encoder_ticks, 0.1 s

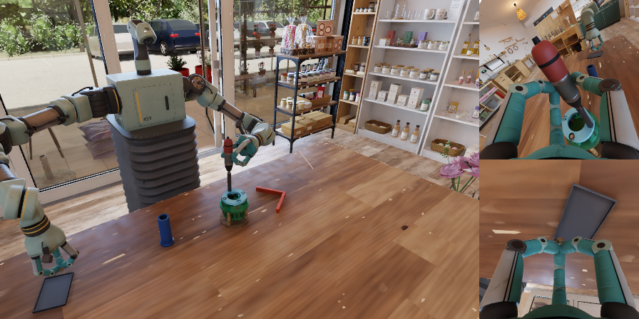R joints 88 67 -107 83 -105 81 -69, 481 -471 815, 2 11 -99, -50 -86 -10, 0, tips 0 -8 132, 7 5 132, -5 4 131. L joints 30 45 -30 110 -74 44 -157, 509 102 1008, 34 -94 -2, -94 -34 1, 20, tips 0 29 147, 6 -11 139, -4 -12 139. Torso joints 331. Base. Camera 1256 -400 1460, -72 52 -46, 59 81 -1
3048,2805,832,2989,853,2969,1263,0,0,-8,132,7,5,132,-5,4,131,2389,2565,1712,3301,1208,2552,261,20,0,29,147,6,-11,139,-4,-12,139,331,0,0,2048

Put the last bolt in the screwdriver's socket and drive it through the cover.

3056,2810,864,3033,914,2977,1175,0,0,0,127,-4,-2,123,6,-2,122,2388,2565,1710,3299,1206,2553,259,5,0,1,134,-8,4,126,5,1,131,331,0,0,2048
